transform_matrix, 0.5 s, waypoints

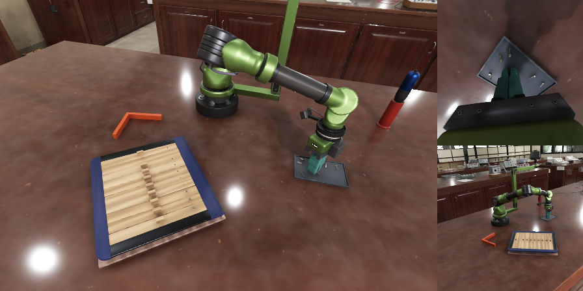R 247 373 16, 0 0 -100, -80 60 0, 6. Camera 785 231 508, -72 -20 -66, -29 96 2
matrix: -0.598 -0.801 0.002 0.247 -0.801 0.598 -0.004 0.373 0.002 -0.004 -1.000 0.016; gripper: 0.006

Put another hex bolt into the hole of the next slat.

matrix: -0.547 -0.837 -0.031 0.256 -0.835 0.548 -0.052 0.358 0.060 -0.003 -0.998 0.074; gripper: 0.000
